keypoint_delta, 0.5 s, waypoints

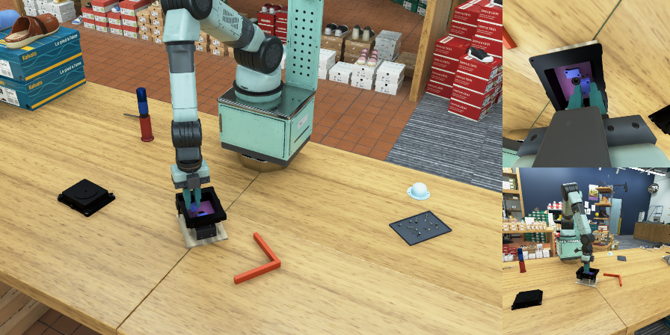R -165 877 1105, 0 100 0, -95 0 -33, 16. Camera 973, 0 57 82, 100 0 0

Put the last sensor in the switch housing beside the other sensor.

R501513501485500494515500505
